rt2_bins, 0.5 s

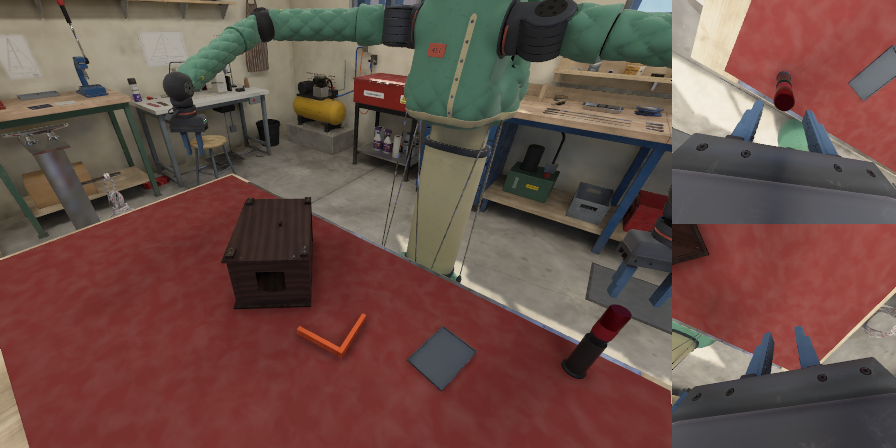R 800 -585 1042, 0 0 -100, 70 -71 0, 30. L 602 627 1013, 3 1 -100, 34 -94 0, 56. Base. Camera 1266 454 1434, -63 -53 -56, -65 76 1

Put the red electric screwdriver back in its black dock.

0 128 128 128 128 128 128 185 128 129 138 128 128 128 126 128 128 128
